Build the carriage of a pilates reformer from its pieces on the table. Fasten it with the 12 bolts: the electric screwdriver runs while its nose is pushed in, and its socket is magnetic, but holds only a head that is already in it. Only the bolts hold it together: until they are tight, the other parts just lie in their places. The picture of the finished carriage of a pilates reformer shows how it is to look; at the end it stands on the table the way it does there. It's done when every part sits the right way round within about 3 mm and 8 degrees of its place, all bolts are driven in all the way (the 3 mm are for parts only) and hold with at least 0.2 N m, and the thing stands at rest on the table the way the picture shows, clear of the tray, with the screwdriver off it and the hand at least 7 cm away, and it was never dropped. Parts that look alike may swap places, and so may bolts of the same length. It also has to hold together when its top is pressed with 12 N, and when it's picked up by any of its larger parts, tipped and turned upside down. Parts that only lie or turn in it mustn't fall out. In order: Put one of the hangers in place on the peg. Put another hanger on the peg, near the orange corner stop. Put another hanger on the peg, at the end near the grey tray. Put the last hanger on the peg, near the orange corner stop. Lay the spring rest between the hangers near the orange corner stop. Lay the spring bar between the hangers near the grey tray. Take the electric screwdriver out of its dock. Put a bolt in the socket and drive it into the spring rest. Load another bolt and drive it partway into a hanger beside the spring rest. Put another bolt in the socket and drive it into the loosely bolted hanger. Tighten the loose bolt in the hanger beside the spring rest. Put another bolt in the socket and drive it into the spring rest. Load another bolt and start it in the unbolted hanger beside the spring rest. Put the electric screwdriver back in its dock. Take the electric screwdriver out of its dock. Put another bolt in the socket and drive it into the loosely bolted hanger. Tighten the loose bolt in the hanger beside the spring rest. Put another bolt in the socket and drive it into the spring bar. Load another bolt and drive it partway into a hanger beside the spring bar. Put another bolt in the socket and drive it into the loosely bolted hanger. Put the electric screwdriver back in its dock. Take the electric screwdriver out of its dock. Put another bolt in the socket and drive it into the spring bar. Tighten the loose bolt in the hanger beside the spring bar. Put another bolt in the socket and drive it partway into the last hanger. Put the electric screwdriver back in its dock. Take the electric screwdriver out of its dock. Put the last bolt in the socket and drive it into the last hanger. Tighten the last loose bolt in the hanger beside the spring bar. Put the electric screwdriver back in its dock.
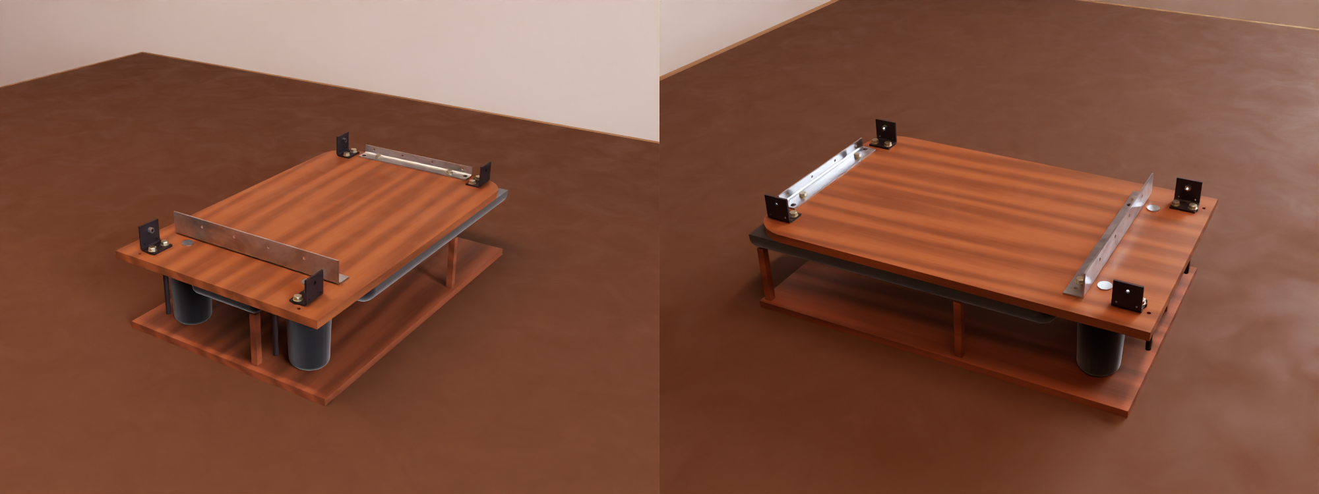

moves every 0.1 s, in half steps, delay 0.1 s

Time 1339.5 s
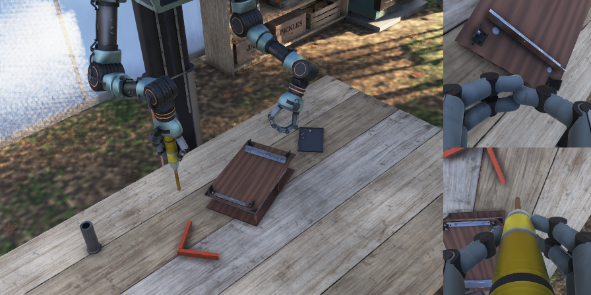C539 R442747547502600501413501550023t500480644i512522647m488519646e388707603 L527781613457583464410457507000t500505628i512497629m488496630e504712694

B495522500
B492534500
B489544500
B487553500
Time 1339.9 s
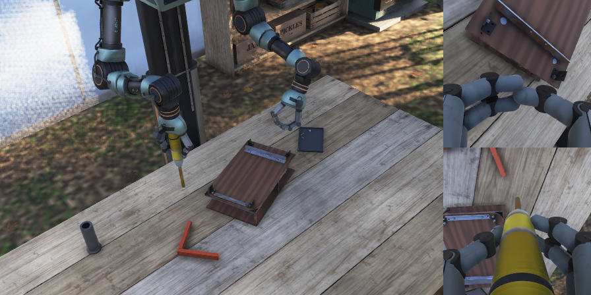C539 R448748555502600502413501550023t500480644i512522647m488519646e397707614 L533781621458583464410457507000t500505628i512497629m488496630e512712705

B486559499
B486560499
B486561500
B486559500
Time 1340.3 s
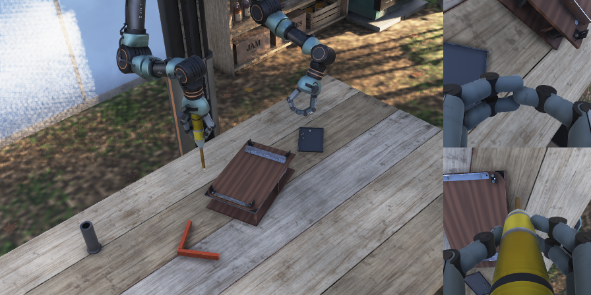C539 R466747577502600501413501550023t500480644i512522647m488519646e414707636 L550781644457583464410457507000t500505628i512497629m488496630e529712727

B487554500
B488548500
B491539500
B493530499
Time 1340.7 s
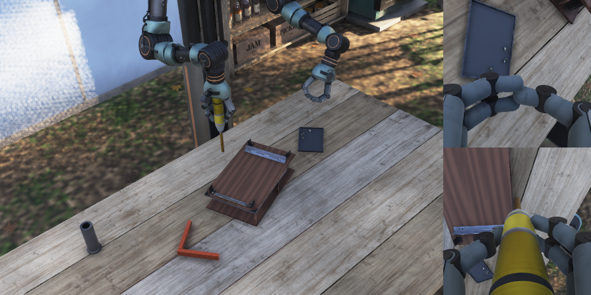C539 R480747596501600501413501550023t500480644i512522647m488519646e427707653 L565781662457583464410456507000t500505628i512497629m488496630e543712744

B496519499
B498509500
B500511501
B500525500
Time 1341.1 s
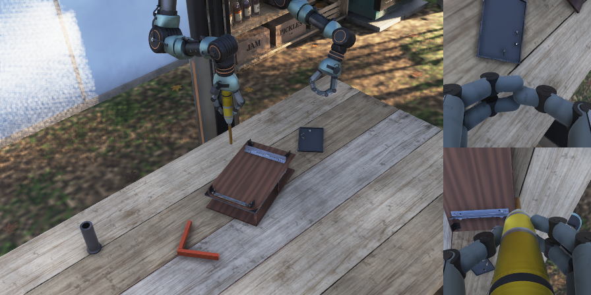C539 R485747602501600501413501550023t500480644i512522647m488519646e432707658 L570781668457583464410456507000t500505628i512497629m488496630e547712749

B500540499
B500547500
B500545501
B500536500
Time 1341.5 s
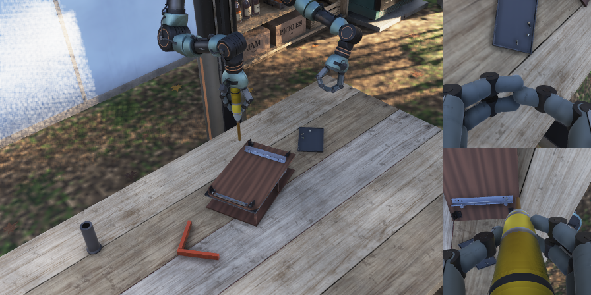C539 R498747612502600501413501550023t500480644i512522647m488519646e447707670 L583781679457583464410457507000t500505628i512497629m488496630e562712761

B500519500
hold
hold
hold
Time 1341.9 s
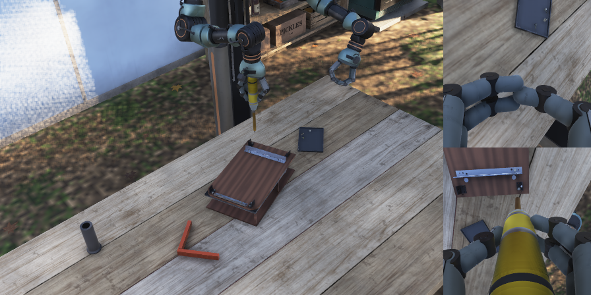C539 R504747617501600501413501550023t500480644i512522647m488519646e449707673 L589781683457583464410456507000t500505628i512497629m488496630e565712763

hold
hold
hold
hold
